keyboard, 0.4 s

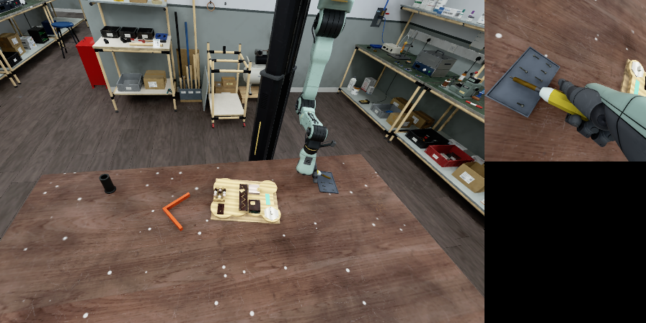R 397 805 834, 5 82 58, -16 58 -80, 0, tips 80 114 95, 28 41 85, 7 39 69, -16 37 60. Base. Camera 1592, 6 68 73, 100 -9 0

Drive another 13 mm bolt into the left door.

> a11 f7 s13 k12 q5 l2
